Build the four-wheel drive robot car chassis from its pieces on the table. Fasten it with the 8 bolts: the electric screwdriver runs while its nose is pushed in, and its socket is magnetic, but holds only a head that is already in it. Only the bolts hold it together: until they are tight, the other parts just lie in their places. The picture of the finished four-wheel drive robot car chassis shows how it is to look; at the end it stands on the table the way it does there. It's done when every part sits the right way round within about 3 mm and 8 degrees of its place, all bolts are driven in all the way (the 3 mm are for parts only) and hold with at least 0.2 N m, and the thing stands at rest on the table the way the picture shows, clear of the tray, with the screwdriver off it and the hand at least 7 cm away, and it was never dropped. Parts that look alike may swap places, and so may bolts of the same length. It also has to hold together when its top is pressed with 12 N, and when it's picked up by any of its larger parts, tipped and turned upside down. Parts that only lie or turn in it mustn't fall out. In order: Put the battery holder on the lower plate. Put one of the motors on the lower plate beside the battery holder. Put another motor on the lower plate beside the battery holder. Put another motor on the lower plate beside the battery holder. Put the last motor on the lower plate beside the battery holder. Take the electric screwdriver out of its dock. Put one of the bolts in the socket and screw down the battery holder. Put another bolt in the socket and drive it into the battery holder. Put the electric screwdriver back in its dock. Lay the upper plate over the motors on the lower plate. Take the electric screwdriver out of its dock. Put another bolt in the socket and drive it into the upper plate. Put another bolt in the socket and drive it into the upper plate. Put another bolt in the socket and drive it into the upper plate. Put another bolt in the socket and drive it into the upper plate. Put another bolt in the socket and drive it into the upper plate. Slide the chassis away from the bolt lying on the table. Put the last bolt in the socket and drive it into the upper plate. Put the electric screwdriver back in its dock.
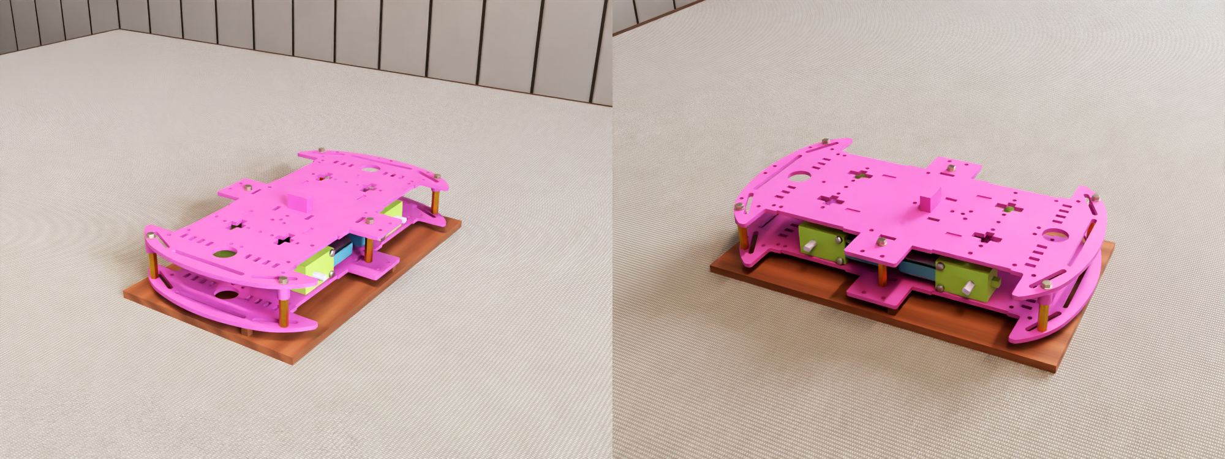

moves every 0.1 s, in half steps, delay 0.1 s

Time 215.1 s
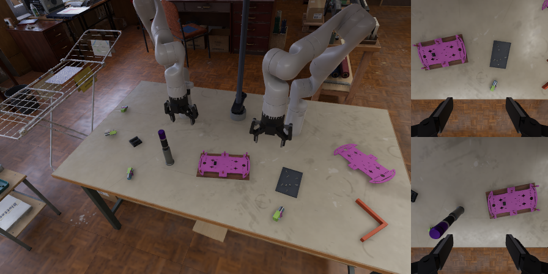C543 R462666451499600505593503464085e435563522 L546658408499600500595501469086e612571448

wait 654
R496500500500502500500
R488500503500508500500
R473502509500518500500
R457502514500528500500
R439502518500538500497
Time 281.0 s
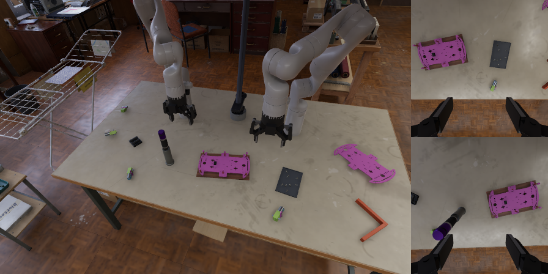C543 R459666452499600505591503458085e435563524 L546658408499600500595501469086e612571448

R424496523500550500500
R410490530500558500505
R403480537500562500500
R401478541500564500500
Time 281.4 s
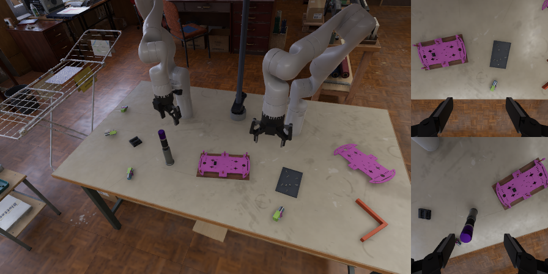C543 R444665457501600505571503430080e435561532 L546658408499600500595501469086e612571448

R402480543500566500500
R404488545500566500496
R404494547500566500500
R406500551500566500500
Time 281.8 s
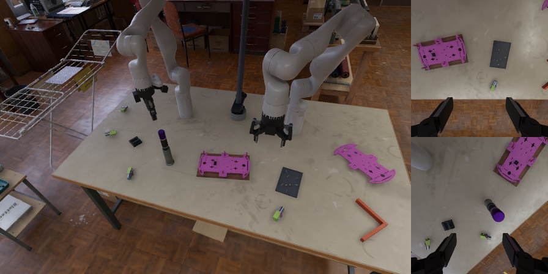C543 R423662465503600504531502405076e437559540 L546658408499600500595501469086e612571448

R409510555502566500500
R413528554502564500500
R422548551500560500500
R434568548500552502503
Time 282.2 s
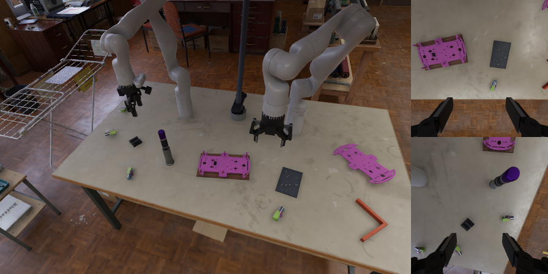C543 R404664476505600502483503401076e437558544 L546658408499600500595501469086e612571448

R444580541500544502500
R451590535500538500496
R455596532500536502500
R459598534500534502500
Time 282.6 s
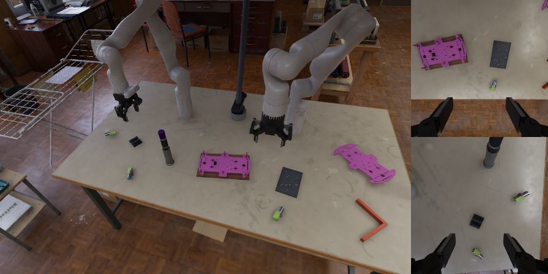C543 R391680485506600501451503413078e431560540 L546658408499600500595501469086e612571448

R463598534498532502500
R465598531498530502500
R467598529500528502500
R472592525500524502500
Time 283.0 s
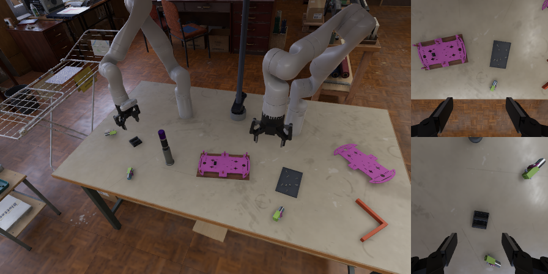C543 R382701492505600499431503428075e420564533 L546658408499600500595501469086e612571448

R481582516498516500500
R491568507498508500500
R496548504
R498528500500500502500
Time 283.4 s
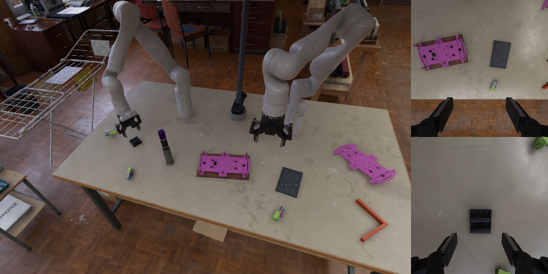C543 R378718496506600499422503438075e408570526 L546658408499600500595501469086e612571448

hold
hold
hold
R502500500
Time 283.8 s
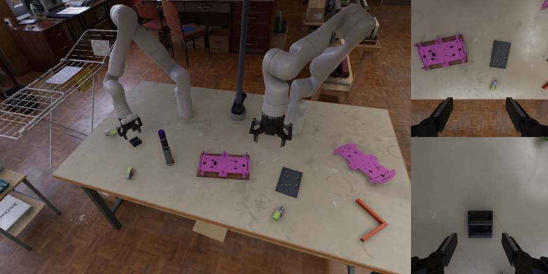C543 R377722496505600499422503438075e406572524 L546658408499600500595501469086e612571448

hold
R500500500
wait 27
R500500500500500500503
R500508500
R500520500500500500495
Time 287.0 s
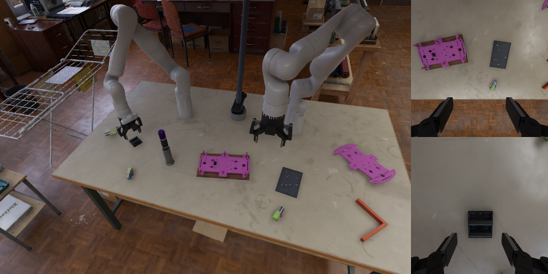C543 R377722496505600499422503438075e406572524 L546658408499600500595501469086e612571448

R500534498
R498542496498500500491
R498540498
R500530500
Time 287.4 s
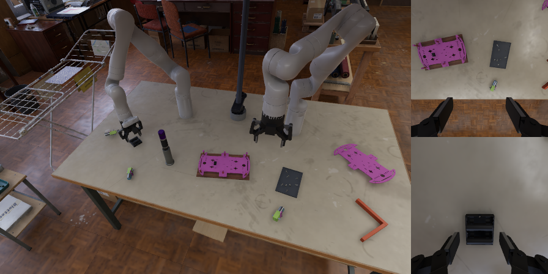C543 R377728495505600498422503438069e401575520 L546658408499600500595501469086e612571448

R500516498
hold
hold
R500500500500500500477
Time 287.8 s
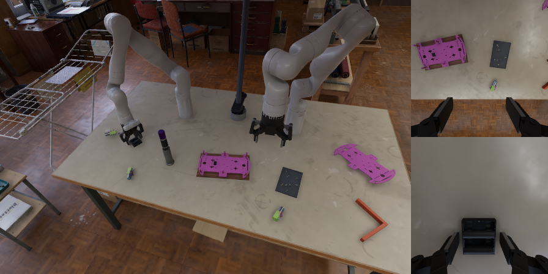C543 R377732495505600498422502438068e398578518 L546658408499600500595501469086e612571448

hold
hold
hold
hold
hold
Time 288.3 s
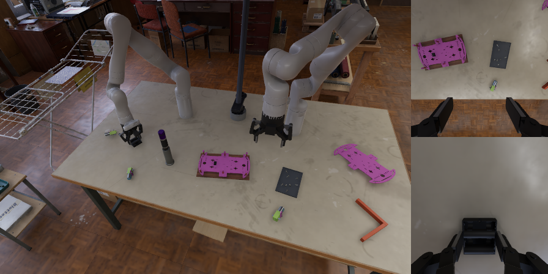C543 R377732495505600498422503438054e398578518 L546658408499600500595501469086e612571448

hold
R500492500
R500480500
R500460500
R500446500
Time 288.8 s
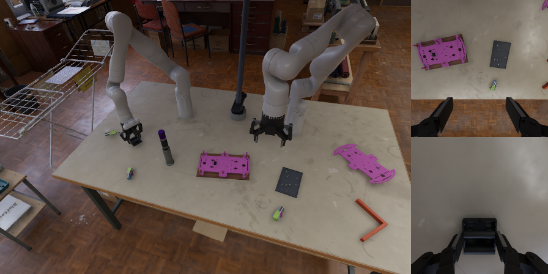C543 R377730495505600498422502438054e400577519 L546658408499600500595501469086e612571448

R500448498
R500462498
R500480500
hold
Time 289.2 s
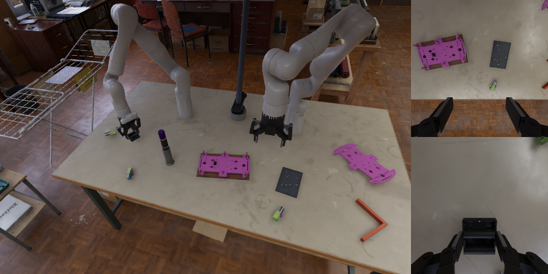C543 R377720495505600498422502438054e406571525 L546658408499600500595501469086e612571448

hold
hold
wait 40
R502492498 L500504498500494500500
R505480493 L501508494500486500493
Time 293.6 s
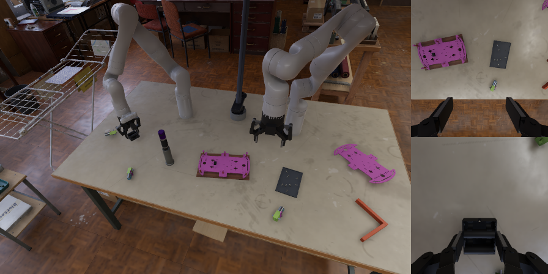C543 R377720495505600498422503438054e407571525 L546658408499600500595501469086e612571448

R513460485500496500500 L501516490500474502500
R520442478500494500500 L503526484500462504486
R523424470500494500500 L504532480500450504500
R527414467500494500500 L504536474498442504494
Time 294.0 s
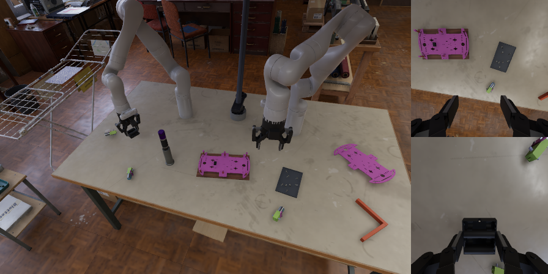C543 R380710492504600498423502436054e413567528 L545662405497600500600503491072e611571447

R531408465500492498500 L503538472498438504500e483496508
R535404465502492498500 L506540473498436504494e468488519
R537404463502492498500 L506540473498434504500e456484528
R539404460502492500500 L503540472496434504493e450486527
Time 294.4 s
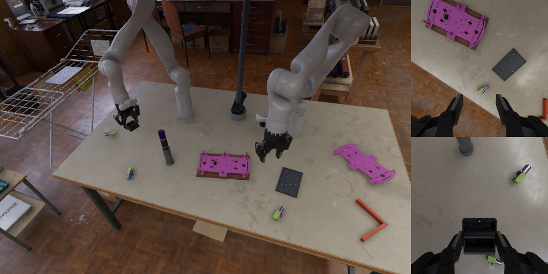C543 R387690484505600498427502432054e425562535 L545671399496600498593505537058e607570448

R541408460502490500500 L505540469496434504500e448490523
R544408458500490498500 L503538472496434502494e446494521
R552416455500490498500 L505538471494434503500e441498517
R560424448502488498500 L504538474494436503495e437502516
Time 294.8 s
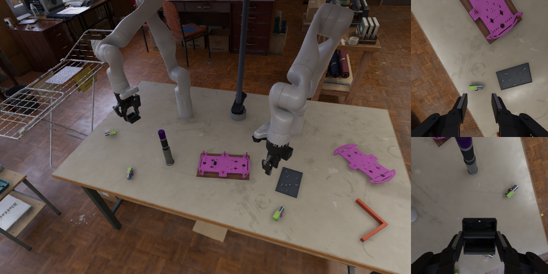C543 R396671476505600498432502427054e433559539 L546679392496600494565507576044e596569452

R571448443502486500500 L505540471494434503500e435506512
R581474440502486500500 L503540472494434501500e428512509
R591494441500484500500 L503542472496434500500e422518505
R593498443500482500500 L501540472496436500500e416524504
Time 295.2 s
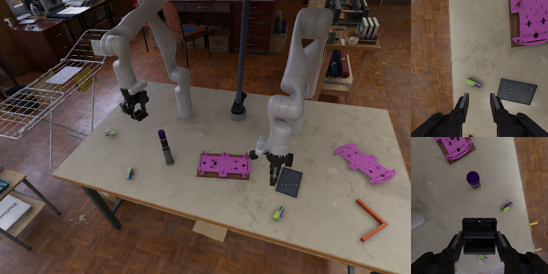C543 R411661464505600499439502421054e436559538 L546688385499599489521511597038e582570454

R592498447500484500500 L503538472494436499500e418530503
R592500453500486498500 L504538474494438499503
R593500457500486498500 L506538473496440498500
R593498463500484500500 L506538473496442498496e446538483
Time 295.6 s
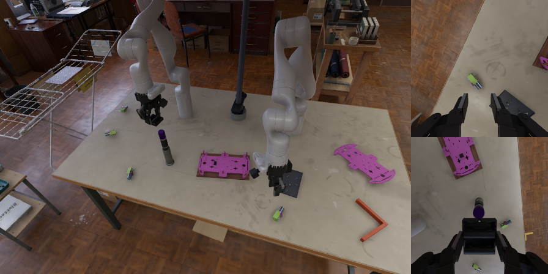C543 R431661454505600500449503414054e437560532 L548696378505599487475514596041e567576454

R595500465500484500500 L504540474496442496500
R598500469500486500500 L506540473496440496500
R600502469498486500500 L508546475498442496500
R600514473498486500500 L508554479498456498500
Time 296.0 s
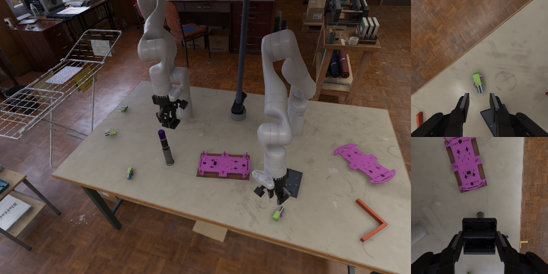C543 R451661447505600501458503409054e439562524 L550704371512599488437517576036e555584450

R600528477500486498500 L509560485498472498500
R593548483500486500500 L509548489498486500500
R585564486498488500500 L506530495
R580578493498490498500 L502514500
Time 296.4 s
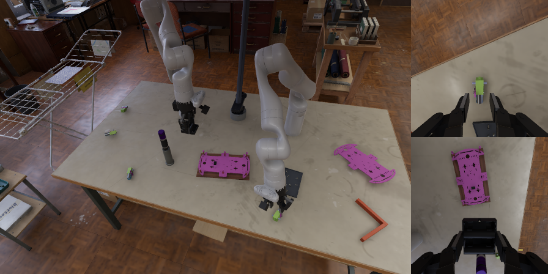C543 R471668442504600501467503406054e443565515 L552714368515598490424518563036e550593444

R572584495500490498500
R568586498500490500500
R566588500498490500500
R564588500498492500500
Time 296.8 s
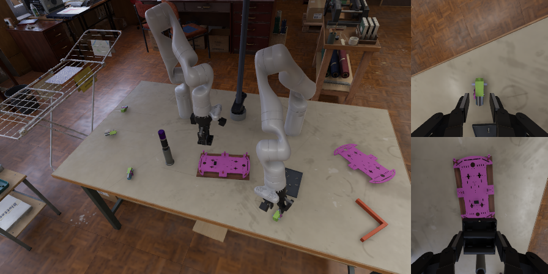C543 R487686441504600502474503403054e448570504 L552716368515598490424518563036e550593443

R560588501498492500500
R558588503500492498500
R555586503498492498500
R540580502498494500500
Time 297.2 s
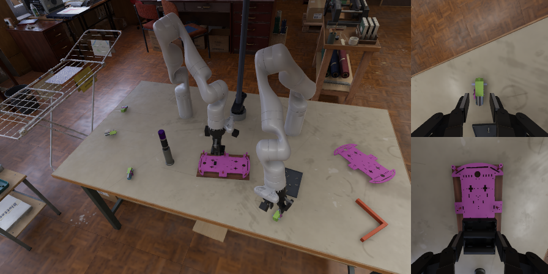C543 R500705442504600502480503402054e456577493 L552716368515598490424518563036e550593443

R526572502498496500500
R510566499
R504556500
R500542500
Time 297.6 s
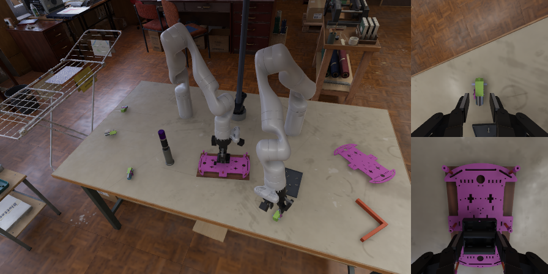C543 R505720442504600502482503402054e463584484 L552716368515598490424518563036e550593443

R498530500
R498516500
hold
hold
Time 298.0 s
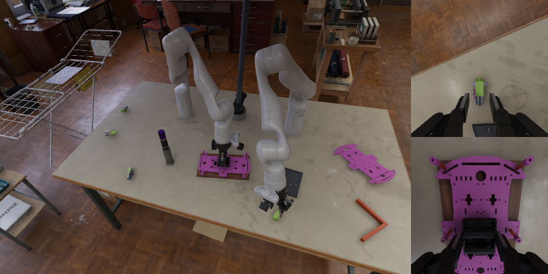C543 R504726442504600502482502402054e464588481 L552716368515598490424518563036e550593443

hold
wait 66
R502506498
R502514496
R502518498
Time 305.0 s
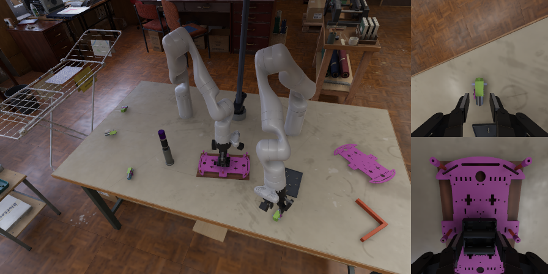C543 R505726442504600501482502402054e464588481 L552716368515598490424518563036e550593443

R500514498500500498500
R500508500
hold
hold
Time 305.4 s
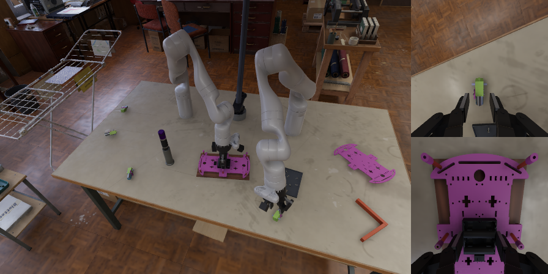C543 R505728441505600502482502402054e465589480 L552716368515598490424518563036e550593443

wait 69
R500500500500500500515
R500502500500500500512 L502506498
L502516496500500500503
L504530496500500500503
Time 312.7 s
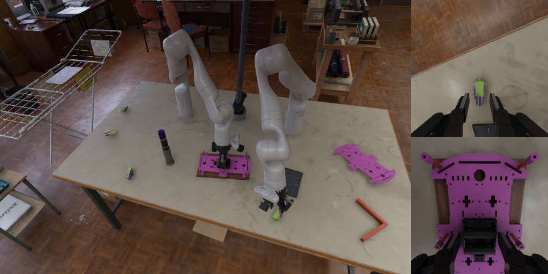C543 R505728441505600501482502402070e465589480 L552716368515598490425518563036e550593443

L501540494500500500497
R500492500 L503540494
R500484500 L504532496
R500470498 L502518496500498502500
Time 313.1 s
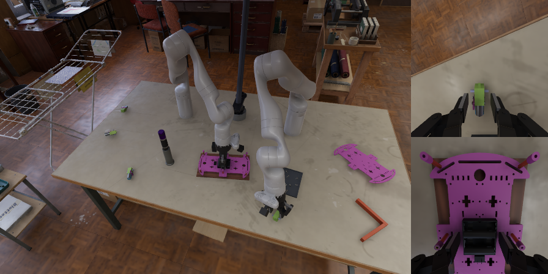C543 R505728442505600502482502402066e465589480 L552724367515598490424518563038e548598439

R500460500
R502450498 L500500500500500500500
R500448500
R498464500
